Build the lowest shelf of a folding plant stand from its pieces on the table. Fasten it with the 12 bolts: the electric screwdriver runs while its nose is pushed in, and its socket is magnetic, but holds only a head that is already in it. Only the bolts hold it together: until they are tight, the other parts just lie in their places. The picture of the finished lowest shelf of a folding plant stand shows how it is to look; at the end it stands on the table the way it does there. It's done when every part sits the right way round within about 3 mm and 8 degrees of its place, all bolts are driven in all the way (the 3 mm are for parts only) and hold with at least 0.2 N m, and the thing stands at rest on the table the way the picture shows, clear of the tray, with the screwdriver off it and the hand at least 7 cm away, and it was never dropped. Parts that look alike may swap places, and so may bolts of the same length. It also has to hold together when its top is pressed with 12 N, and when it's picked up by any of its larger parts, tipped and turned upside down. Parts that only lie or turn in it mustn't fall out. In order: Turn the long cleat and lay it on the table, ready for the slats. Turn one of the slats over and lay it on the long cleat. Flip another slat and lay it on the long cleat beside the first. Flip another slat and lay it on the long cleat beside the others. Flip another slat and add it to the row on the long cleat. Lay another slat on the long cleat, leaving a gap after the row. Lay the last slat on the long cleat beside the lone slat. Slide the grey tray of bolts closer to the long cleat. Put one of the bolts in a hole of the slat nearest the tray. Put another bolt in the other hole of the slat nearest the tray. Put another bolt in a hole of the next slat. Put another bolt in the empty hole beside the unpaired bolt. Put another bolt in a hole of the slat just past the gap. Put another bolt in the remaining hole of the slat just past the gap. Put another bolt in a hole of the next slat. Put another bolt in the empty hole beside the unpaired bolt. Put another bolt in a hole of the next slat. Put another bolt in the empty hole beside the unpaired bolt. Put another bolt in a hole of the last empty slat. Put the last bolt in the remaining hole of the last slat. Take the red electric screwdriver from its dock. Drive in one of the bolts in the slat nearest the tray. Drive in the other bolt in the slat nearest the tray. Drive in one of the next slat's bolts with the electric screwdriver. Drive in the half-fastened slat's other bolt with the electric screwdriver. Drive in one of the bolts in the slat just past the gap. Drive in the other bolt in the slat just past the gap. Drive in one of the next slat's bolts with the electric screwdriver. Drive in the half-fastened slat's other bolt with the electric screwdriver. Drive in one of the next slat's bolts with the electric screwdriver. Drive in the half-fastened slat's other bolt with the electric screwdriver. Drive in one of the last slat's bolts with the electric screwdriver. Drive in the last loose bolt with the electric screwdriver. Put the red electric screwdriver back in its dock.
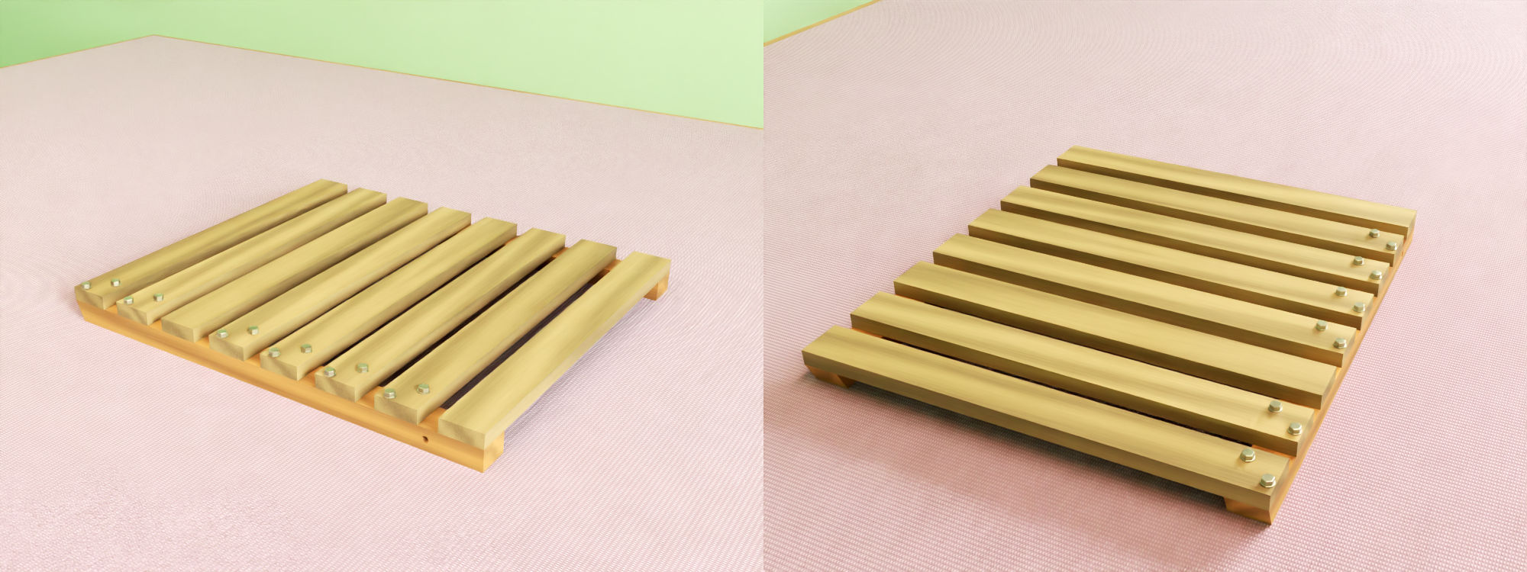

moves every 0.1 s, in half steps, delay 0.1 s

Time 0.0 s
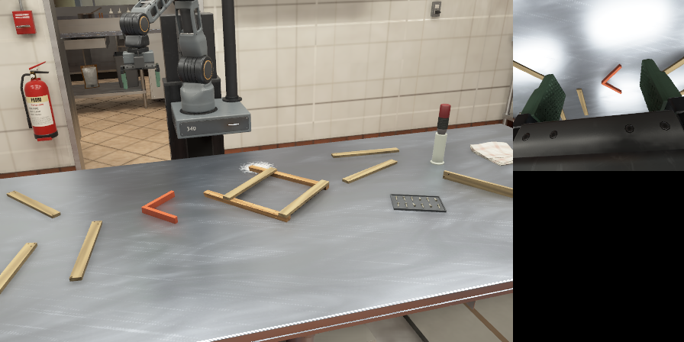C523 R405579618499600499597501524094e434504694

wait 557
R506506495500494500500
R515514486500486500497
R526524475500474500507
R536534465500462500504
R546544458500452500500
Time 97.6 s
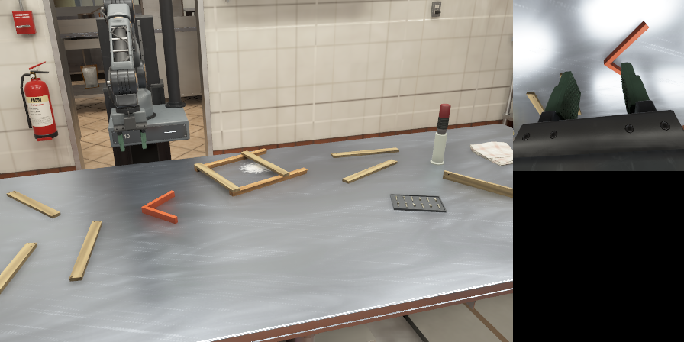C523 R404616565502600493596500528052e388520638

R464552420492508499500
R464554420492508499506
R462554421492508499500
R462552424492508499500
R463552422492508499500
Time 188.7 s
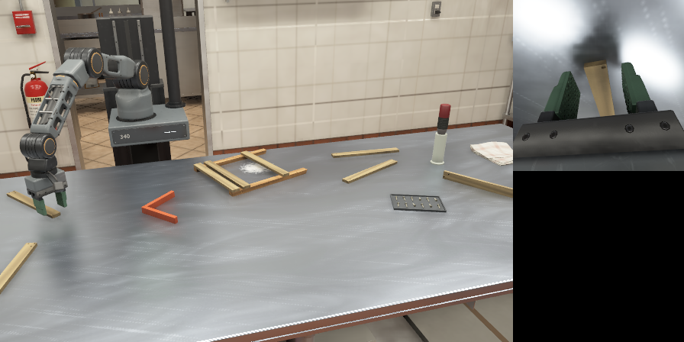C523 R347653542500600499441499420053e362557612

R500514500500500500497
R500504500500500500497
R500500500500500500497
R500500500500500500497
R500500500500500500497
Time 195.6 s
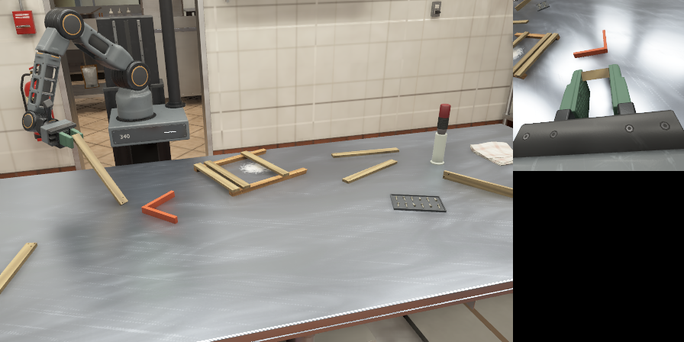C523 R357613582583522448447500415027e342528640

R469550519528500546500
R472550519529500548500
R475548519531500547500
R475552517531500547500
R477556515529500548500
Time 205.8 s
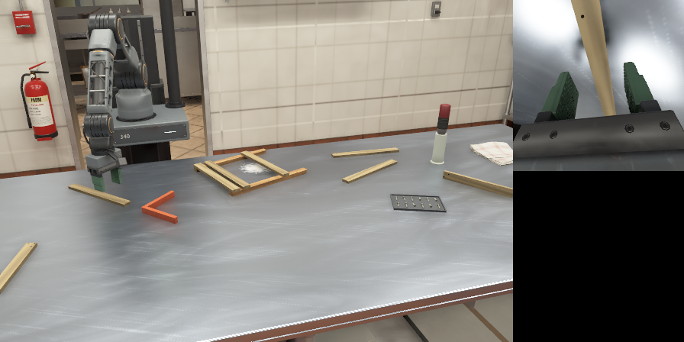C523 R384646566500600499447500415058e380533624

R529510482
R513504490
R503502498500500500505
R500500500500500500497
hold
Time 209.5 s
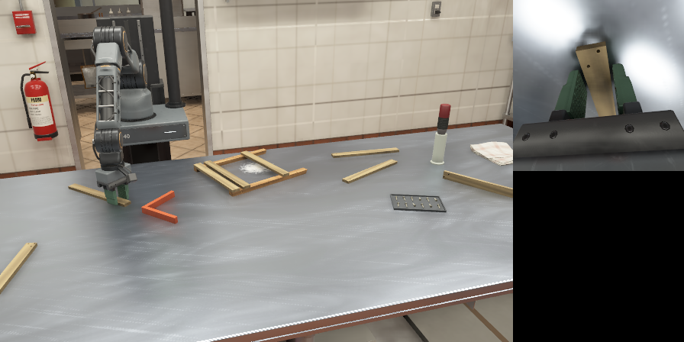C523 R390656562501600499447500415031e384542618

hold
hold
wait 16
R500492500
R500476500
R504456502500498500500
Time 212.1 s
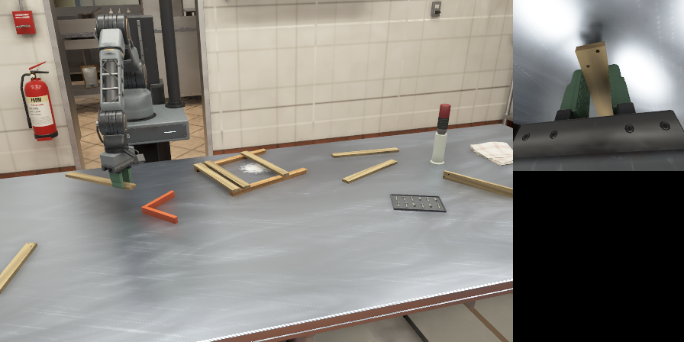C523 R396643564501600499462499407026e387533624

R573498530502444499500
R572498531500444500500
R568498533500444500500
R567498534500444500500
R565498536500444500500
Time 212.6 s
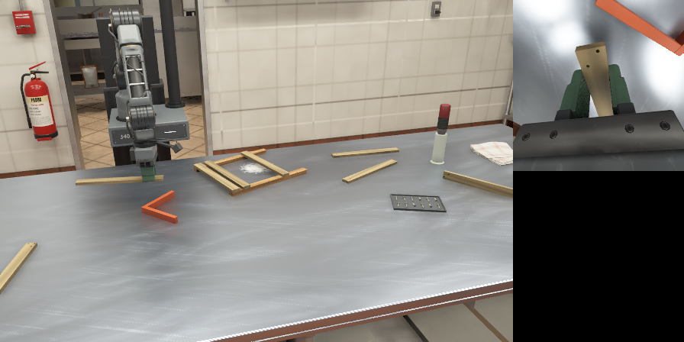C523 R416642573500600499514499401026e397531629

R562498538500444500500
R560496542502444499500
R561496544502444499500
R561496547500446500500
R559498548500446500500
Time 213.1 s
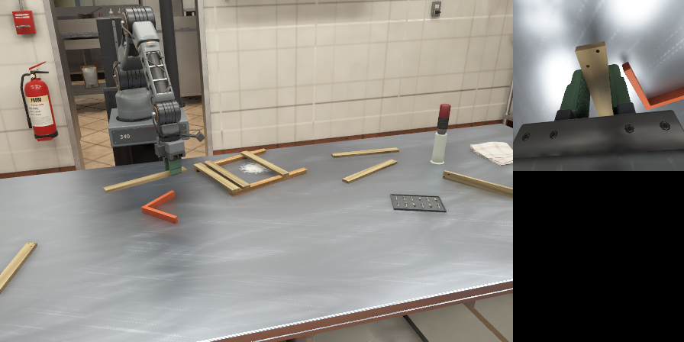C523 R433641584501600500563499422026e405529634

R555498551500444500500
R552498551500444500500
R550498555500444500500
R547500555500444500500
R544500554500444500500
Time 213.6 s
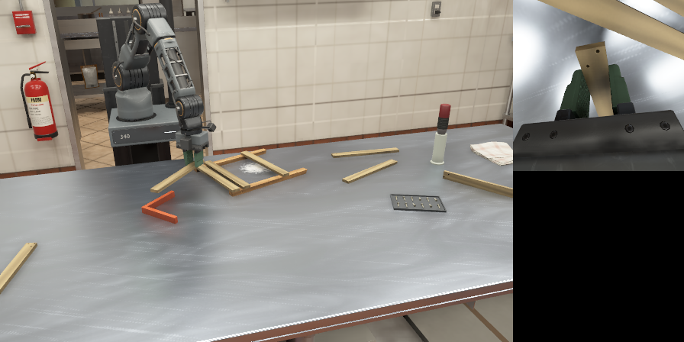C523 R448641598500600499593500464026e413526642

R540498555502446499500
R538496556502446499500
R536498560500444500500
R536500560500444500500
R536500560500444500500
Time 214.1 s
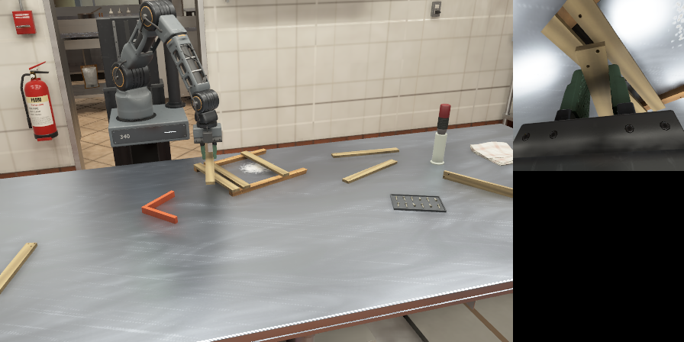C523 R458641614500600499599500516026e418525649

R532508558500448500500
R527526548500458500500
R517538532502472499500
R509536515502486499500
R502526503
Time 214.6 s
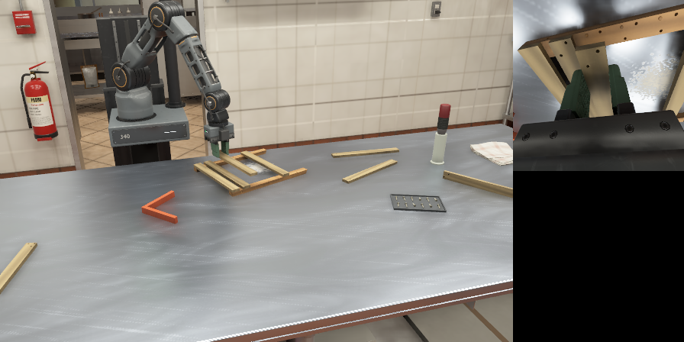C523 R466645627500600499583500555026e425526654

R500512500
hold
hold
hold
hold
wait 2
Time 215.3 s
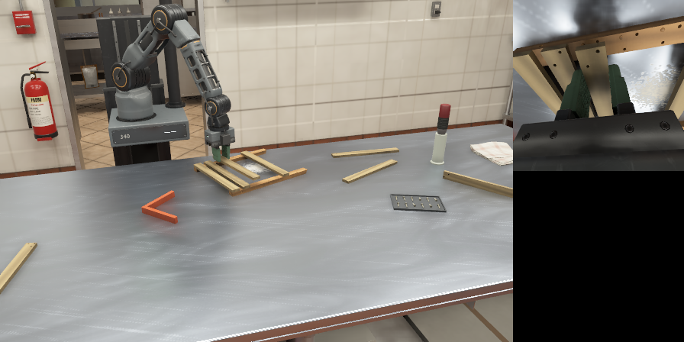C523 R466649628501600499582500557026e426528654

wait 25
R500502500
R500510497501500502500
R500518497504500505500
R500518497
R500512500
R500506500
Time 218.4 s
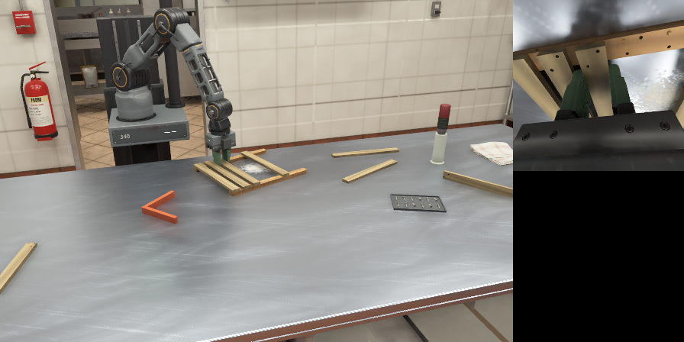C523 R466652627498600501582501557026e428531652

R500506500
R500506500
hold
hold
R499506498501504502500
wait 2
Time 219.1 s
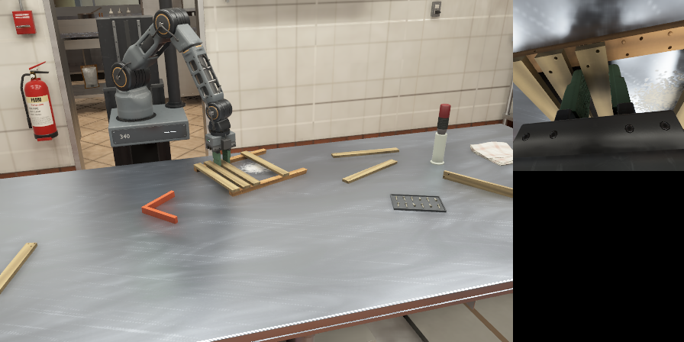C523 R467653627499600501583500556026e429532652

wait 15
R499506498501504502514
R499506498501504502503
hold
hold
hold
hold
hold
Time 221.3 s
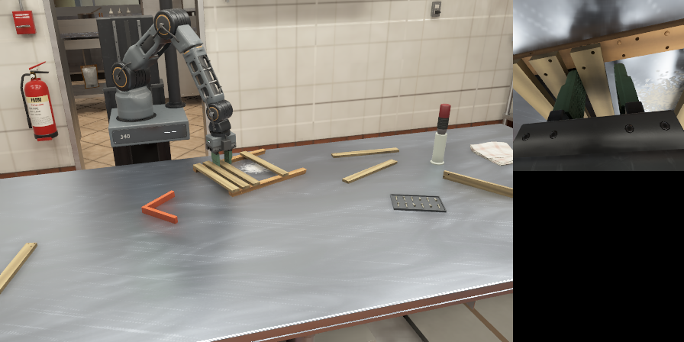C523 R467653627499600502583500555033e429532652

hold
hold
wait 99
R498496507
R489490519
R484478525
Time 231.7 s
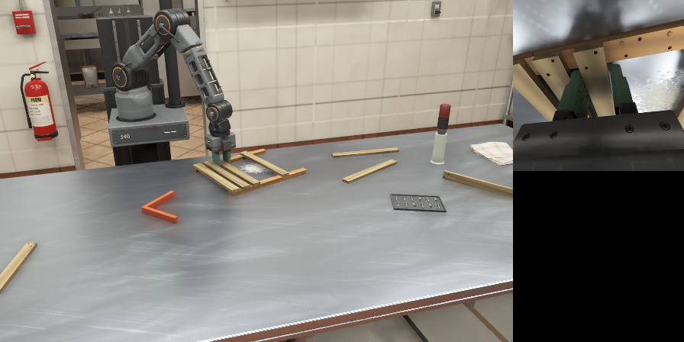C523 R466653627498600502584500555030e429532652

R483460521
R486452501501510502505
R485460471506530505500
R486476443512546506500
R488490429514552505500
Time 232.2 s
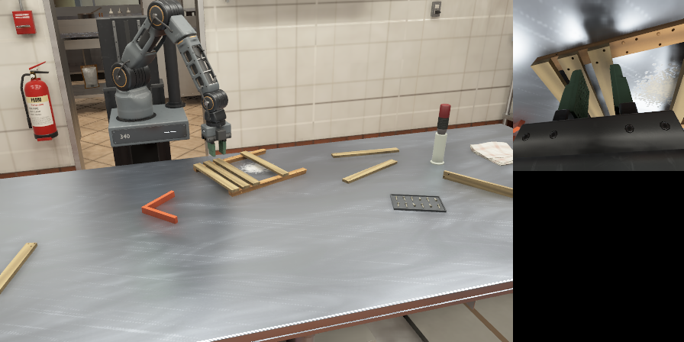C523 R462644629497600504589501546030e423525654

R488500426515554503500
R490504425514556502500
R489502423514556502504
R486500425514554499500
R482498423513554497500
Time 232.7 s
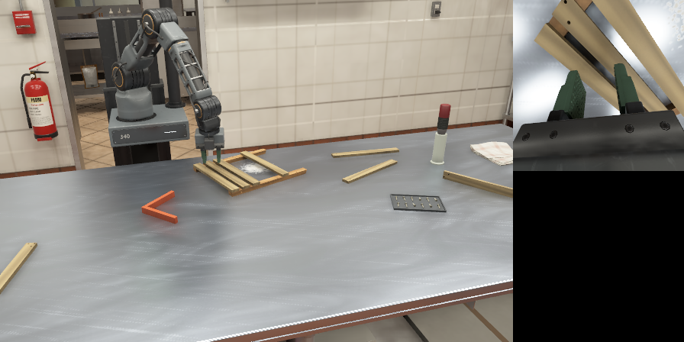C523 R459643609500598518600500497038e420532641

R477496424512554496500
R473496425514554495504
R471498426512554493500
R470500425511554491500
R467500424511554491500
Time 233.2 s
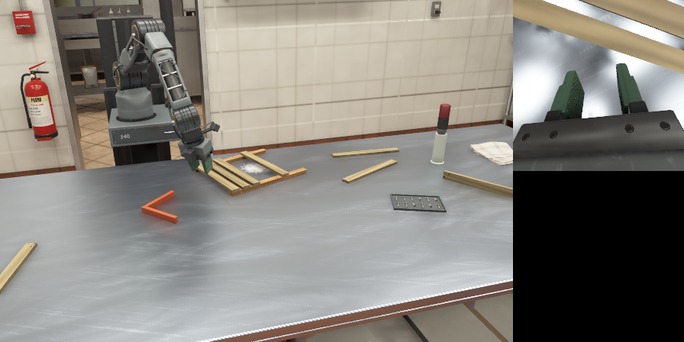C523 R453642588516595527586500449042e412539629

R465502421510554490505
R462500421509554488500
R456500423507554487500
R450500422506554488500
R448500422505554486504
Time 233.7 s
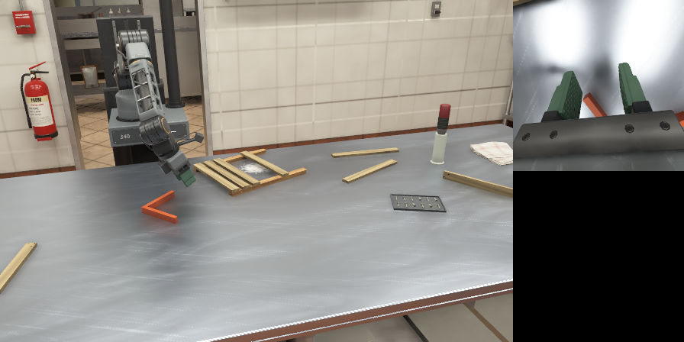C523 R443642567539589522549500413047e401546619

R444498424503556485500
R441496427502554486500
R438496429500554487500
R434498430499554486504
R425500429497554487500
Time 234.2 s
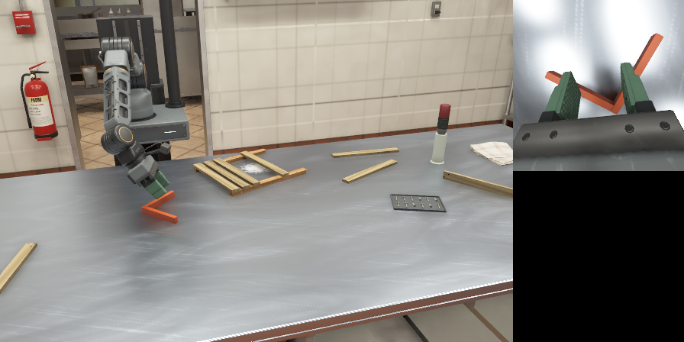C523 R428642547556583500500500400051e389550614

R420500428495556486500
R419500431495556486500
R417502438493554488503
R413504439491554489500
R408504442491556489500
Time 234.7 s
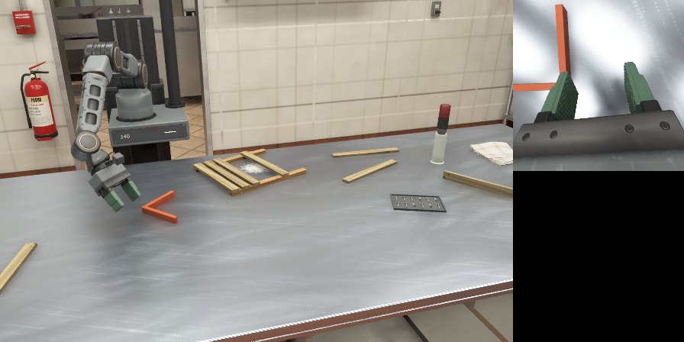C523 R409642530559575471455500411058e378553612

R402502444489556489500
R397500448488554491500
R395502449487554493500
R395502449485554494504
R393504453486556495500
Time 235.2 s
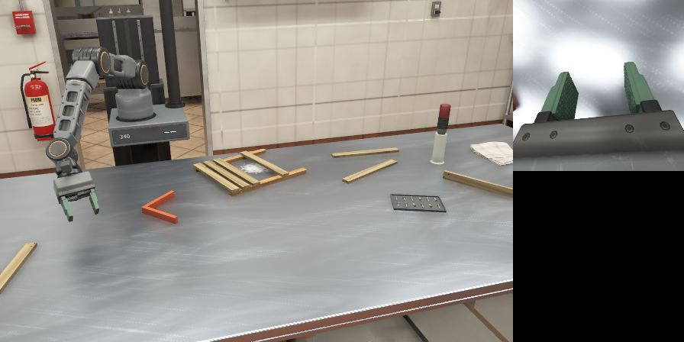C523 R379642513540565435415500448058e368557611

R397504458488552497500
R404502460487548500500
R422502467489540499500
R446500479493528500500
R470498488494516502500
